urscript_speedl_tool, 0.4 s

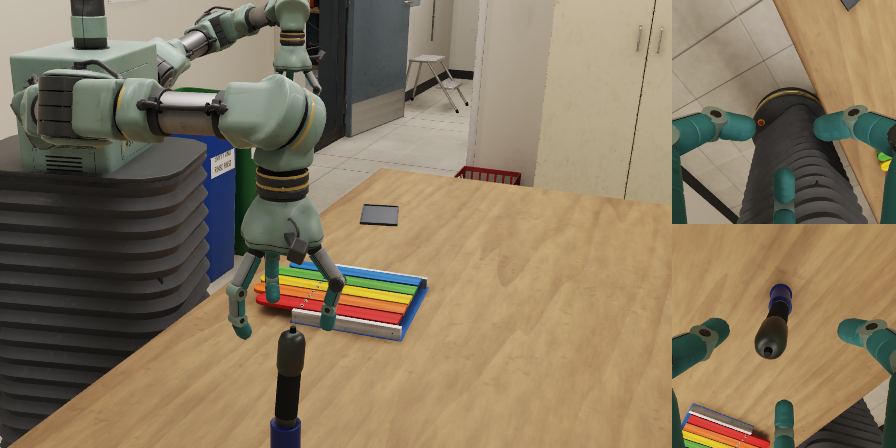R -55 414 835, -1 100 1, -96 -1 27, 95, tips 0 -56 147, 48 28 147, -48 28 147. L -98 371 1870, 0 100 0, 94 0 -34, 49, tips 0 33 134, 28 -16 134, -28 -16 134. Base. Camera 1421, 1 34 94, 100 -2 0

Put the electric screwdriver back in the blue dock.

speedl(in_tool([0.000, 0.000, -0.044, 0.00, 0.00, 0.00]), a=5) # right
rq_move(75) # right
set_thumb([0.000, 0.000, 0.000]) # right
set_index([0.003, 0.001, 0.000]) # right
set_middle([-0.003, 0.000, 0.000]) # right
speedl(in_tool([0.001, 0.000, 0.000, 0.00, 0.00, 0.00]), a=5) # left
rq_move(166) # left
set_thumb([0.000, 0.000, 0.000]) # left
set_index([0.000, 0.000, 0.000]) # left
set_middle([0.000, 0.000, 0.000]) # left
set_base([0.000, 0.000, 0.000])
